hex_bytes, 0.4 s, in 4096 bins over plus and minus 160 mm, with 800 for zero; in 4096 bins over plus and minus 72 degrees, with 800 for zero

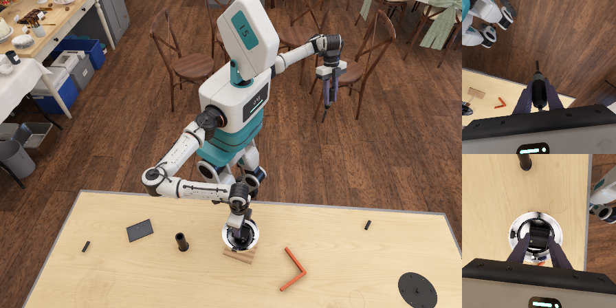R 1 1076 496, 0 100 0, 35 0 94, 48. L 433 881 1033, 13 95 -28, 91 0 42, 30. Base. Camera 2026, -2 77 63, 100 3 0

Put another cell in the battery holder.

800810829800800800A4B800800800800800800FFF800800800
